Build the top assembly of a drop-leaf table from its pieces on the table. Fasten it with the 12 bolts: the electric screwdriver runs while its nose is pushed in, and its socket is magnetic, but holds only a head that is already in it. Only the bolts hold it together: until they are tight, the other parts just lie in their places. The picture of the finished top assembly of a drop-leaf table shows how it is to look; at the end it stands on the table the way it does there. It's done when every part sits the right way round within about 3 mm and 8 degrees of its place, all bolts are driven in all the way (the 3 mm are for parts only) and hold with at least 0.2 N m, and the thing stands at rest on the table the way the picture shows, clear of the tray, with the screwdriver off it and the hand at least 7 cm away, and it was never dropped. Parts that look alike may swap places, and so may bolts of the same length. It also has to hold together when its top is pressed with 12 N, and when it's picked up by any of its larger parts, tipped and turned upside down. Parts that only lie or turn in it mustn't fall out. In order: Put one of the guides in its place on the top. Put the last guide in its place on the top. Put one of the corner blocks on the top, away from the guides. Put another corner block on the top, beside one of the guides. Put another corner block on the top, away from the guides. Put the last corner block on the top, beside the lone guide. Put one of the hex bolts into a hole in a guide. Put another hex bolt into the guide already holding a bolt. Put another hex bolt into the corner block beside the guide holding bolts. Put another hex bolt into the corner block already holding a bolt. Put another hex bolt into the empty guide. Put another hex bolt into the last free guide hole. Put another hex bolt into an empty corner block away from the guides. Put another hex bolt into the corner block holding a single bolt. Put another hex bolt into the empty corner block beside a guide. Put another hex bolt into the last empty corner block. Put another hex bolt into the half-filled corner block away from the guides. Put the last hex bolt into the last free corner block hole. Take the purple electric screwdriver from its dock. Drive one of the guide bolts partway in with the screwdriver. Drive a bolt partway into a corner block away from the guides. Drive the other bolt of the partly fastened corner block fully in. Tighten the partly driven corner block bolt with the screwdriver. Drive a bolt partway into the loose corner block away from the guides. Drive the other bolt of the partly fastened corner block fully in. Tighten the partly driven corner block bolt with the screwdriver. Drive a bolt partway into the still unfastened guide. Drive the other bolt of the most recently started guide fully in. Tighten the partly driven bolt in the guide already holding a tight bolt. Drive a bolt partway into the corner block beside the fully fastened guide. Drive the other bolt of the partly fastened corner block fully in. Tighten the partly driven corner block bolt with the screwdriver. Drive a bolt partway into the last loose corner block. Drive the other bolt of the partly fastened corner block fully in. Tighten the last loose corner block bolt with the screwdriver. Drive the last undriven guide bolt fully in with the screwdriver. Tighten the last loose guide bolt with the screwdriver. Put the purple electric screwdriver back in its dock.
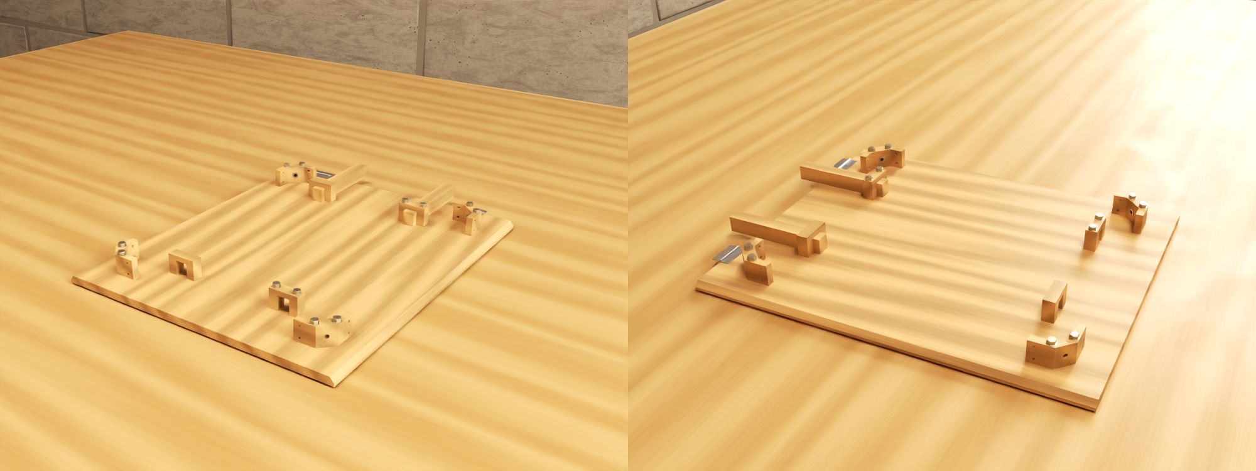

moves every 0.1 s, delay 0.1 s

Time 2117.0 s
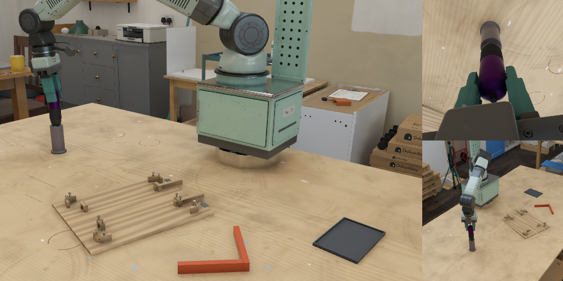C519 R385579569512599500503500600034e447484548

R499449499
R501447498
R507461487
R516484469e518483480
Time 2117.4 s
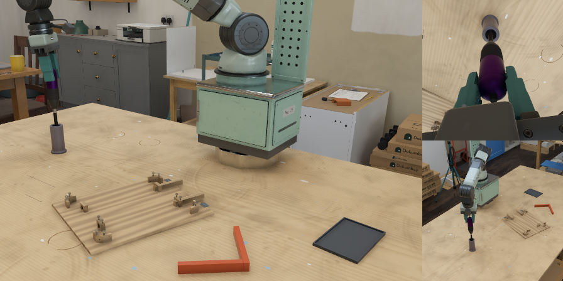C519 R385561568512599500503500600034e451476548

R523500455
R525504452
R525504452
R525503450
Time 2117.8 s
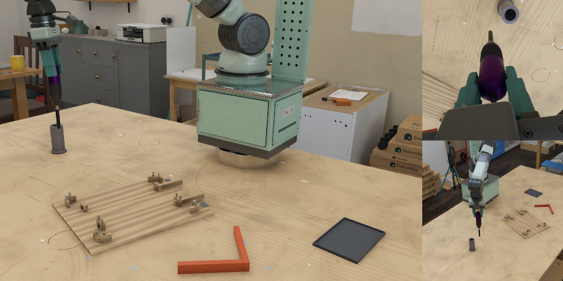C519 R392558553512599500503500600034e459469539

R524503452
R524503450
R523504452
R523504451
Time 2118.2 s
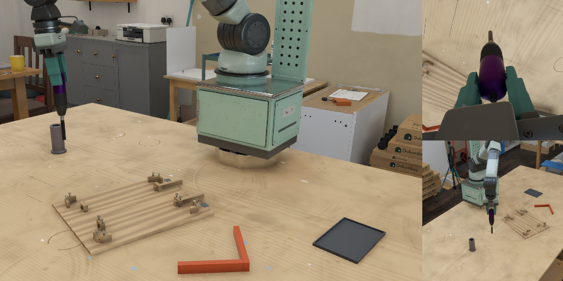C519 R402560533512599500503499600034e468465530

R523504452
R523503452e519500478
R525504450
R524504451
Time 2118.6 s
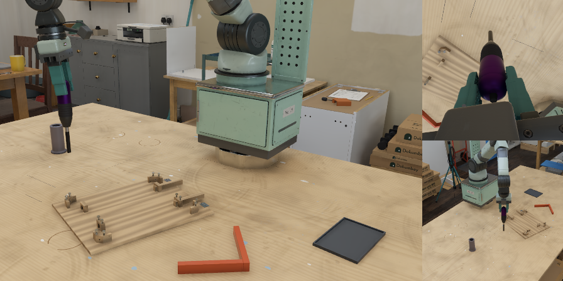C519 R411562513512599500503500600034e475464521

R524504452
R524504452
R525504451
R524503452
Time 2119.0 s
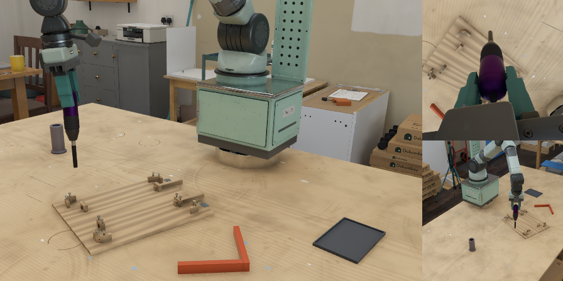C519 R421564492512599500503499600034e482466513

R524503453
R526504451
R525503452
R524503453
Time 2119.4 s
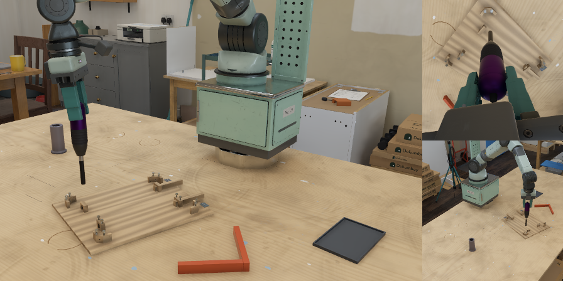C519 R431566472512599500503499600034e488469505

R521503458
R518504465
R511502478e508509489
R508501486
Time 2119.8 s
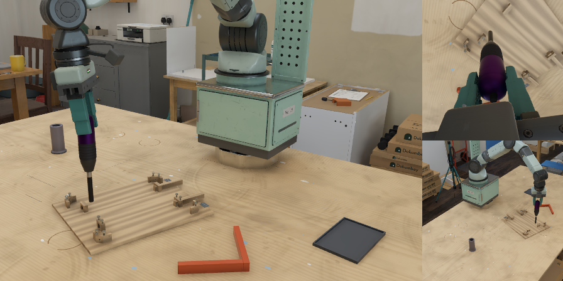C519 R440568455512599500503499600034e492474499

R503499493
hold
hold
hold
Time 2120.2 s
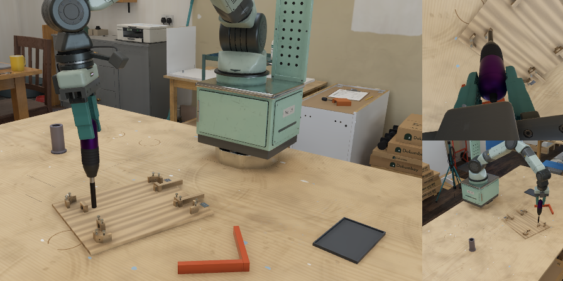C519 R442568451512599500503500600034e494476496

hold
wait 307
R503500500
R506502500
R506506500
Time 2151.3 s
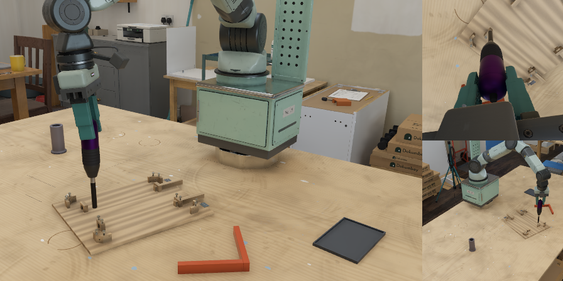C519 R443568451512599500503500600034e494476496

R504509500
R502509500
R501505500
R500502500
